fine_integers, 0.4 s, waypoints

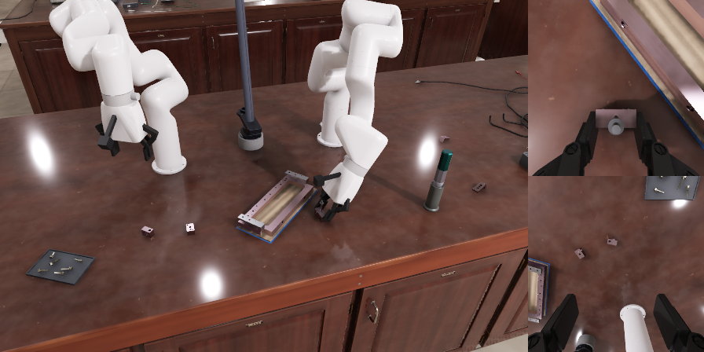R 391 -424 271, 0 0 -100, -50 -87 0, 89. L 494 110 30, 5 -53 -85, -99 -10 0, 45. Camera 1365 -340 839, -78 23 -58, 28 96 0
39052,-42368,27108,30335,-8111,11,8899,49438,11000,3043,20111,-18130,5724,4539

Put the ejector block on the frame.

39063,-42363,27112,30336,-8112,13,8900,47931,9000,7768,20058,-20224,3862,3580
